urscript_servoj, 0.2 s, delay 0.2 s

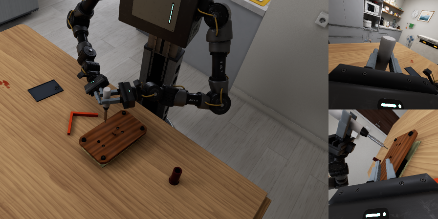R joints -3 33 -46 108 1 3 61, 419 -72 137, 66 75 -9, 53 -54 -66, 16. L joints 23 27 -59 115 7 -21 31, 517 -9 278, 68 -73 -4, -73 -68 0, 30. Torso joints 834. Base. Camera 1307 457 1250, -66 -17 -73, -42 89 17
servoj([-0.0572, 0.5706, -0.7949, 1.8855, 0.0138, 0.0602, 1.0697]) # right
rq_move(218) # right
servoj([0.3932, 0.4721, -1.0252, 2.0110, 0.1264, -0.3737, 0.5431]) # left
rq_move(184) # left
set_torso([0.834])
set_base([0.000, 0.000, 0.0000])

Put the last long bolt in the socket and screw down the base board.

servoj([-0.0010, 0.6616, -0.7592, 1.7874, -0.1498, 0.3242, 1.4156]) # right
servoj([0.4662, 0.4367, -1.0117, 1.7629, 0.0941, -0.2152, 0.6037]) # left
rq_move(255) # left
set_base([0.000, 0.000, -0.0005])
